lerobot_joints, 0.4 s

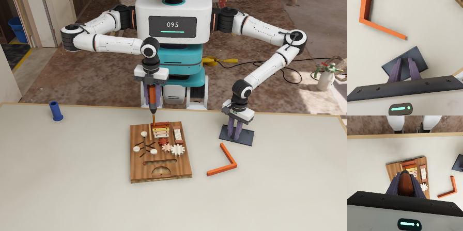R joints 97 27 -92 113 -84 88 -85, 375 -69 178, 0 0 -100, 17 99 0, 33. L joints 86 62 -112 114 -103 68 18, 389 288 15, 1 0 -100, -61 -79 0, 23. Torso joints 345. Base. Camera 1364 76 975, -75 -4 -66, -6 100 0
{"right_j1.pos": 96.9, "right_j2.pos": 27.2, "right_j3.pos": -92.3, "right_j4.pos": 113.1, "right_j5.pos": -83.9, "right_j6.pos": 88.5, "right_j7.pos": -84.6, "right_grip.pos": 26, "left_j1.pos": 86.0, "left_j2.pos": 61.5, "left_j3.pos": -111.6, "left_j4.pos": 113.8, "left_j5.pos": -102.7, "left_j6.pos": 67.9, "left_j7.pos": 17.6, "left_grip.pos": 18, "t1.pos": 344.7, "forward.pos": 0.0, "left.pos": 0.0, "turn_left.pos": 0.0}

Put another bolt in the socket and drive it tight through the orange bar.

{"right_j1.pos": 96.8, "right_j2.pos": 27.2, "right_j3.pos": -92.4, "right_j4.pos": 113.1, "right_j5.pos": -84.1, "right_j6.pos": 88.4, "right_j7.pos": -84.5, "right_grip.pos": 18, "left_j1.pos": 86.0, "left_j2.pos": 61.6, "left_j3.pos": -111.7, "left_j4.pos": 114.0, "left_j5.pos": -102.8, "left_j6.pos": 67.9, "left_j7.pos": 17.7, "left_grip.pos": 13, "t1.pos": 344.9, "forward.pos": 0.0, "left.pos": 0.0, "turn_left.pos": 0.0}
